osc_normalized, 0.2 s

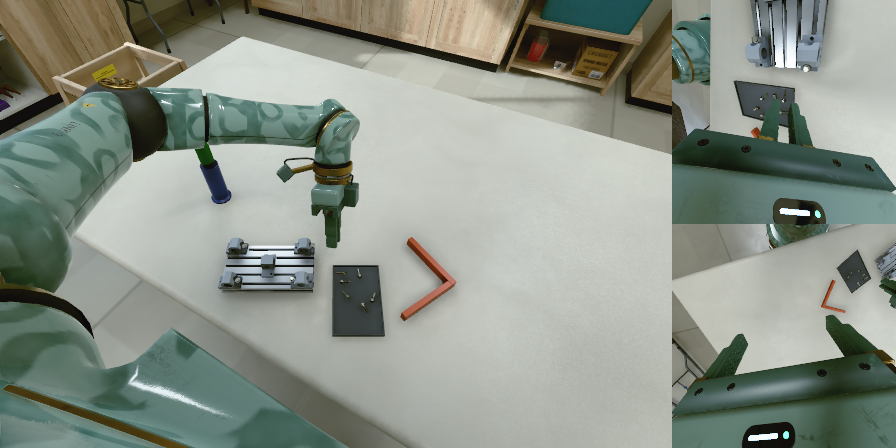R 369 -183 467, 1 0 -100, 0 100 0, 110. L 450 227 82, -36 -21 -91, 89 23 -40, 13. Base. Camera 132 37 604, 53 31 -79, 50 -87 0

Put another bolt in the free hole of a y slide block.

[0.000, 0.000, 0.000, 0.000, 0.000, 0.000, -1.00, 0.001, -0.050, 0.040, -0.329, -0.015, 0.106, 0.76, 0.000, 0.000, 0.000]
